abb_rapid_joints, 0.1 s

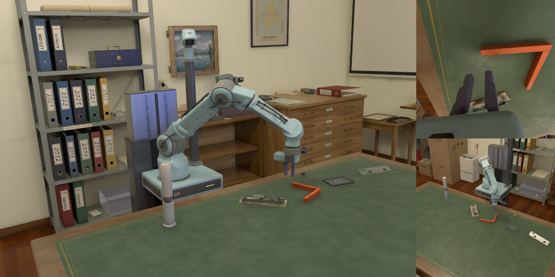R joints -20 47 28 86 -43 64 103, 527 347 70, -1 -1 -100, 91 42 -1, 22. Torso joints 420. Base. Camera 1634 -710 608, -84 49 -24, 51 86 -4
MoveAbsJ [-19.9,46.8,28.2,85.5,-42.8,63.9,103.0], vmax, fine, tool0;
g_MoveTo 21.8;
Set_torso [419.9];
Set_base [0.0,0.0,0.0];

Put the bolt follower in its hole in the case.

MoveAbsJ [-26.1,48.0,26.4,82.5,-41.7,65.1,110.2], vmax, fine, tool0;
Set_base [0.0,0.2,0.0];
